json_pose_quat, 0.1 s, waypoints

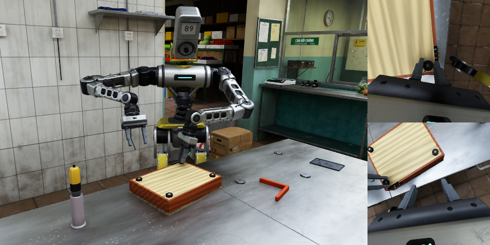R 441 -248 173, 47 18 -86, 35 -94 -1, 61. L 429 -48 80, 11 -27 -96, -94 -34 -1, 26. Base. Camera 1701 -193 587, -96 12 -25, 11 99 2
{"right": {"position": [0.441, -0.248, 0.173], "rotation": [0.049, -0.950, -0.170, -0.256], "gripper": 0.061}, "left": {"position": [0.429, -0.048, 0.080], "rotation": [0.081, 0.811, -0.567, 0.122], "gripper": 0.026}, "base": [0.000, 0.000, 0.000]}

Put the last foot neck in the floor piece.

{"right": {"rotation": [0.050, -0.949, -0.177, -0.255]}, "left": {"position": [0.428, -0.045, 0.077], "rotation": [0.141, 0.794, -0.555, 0.205], "gripper": 0.000}}
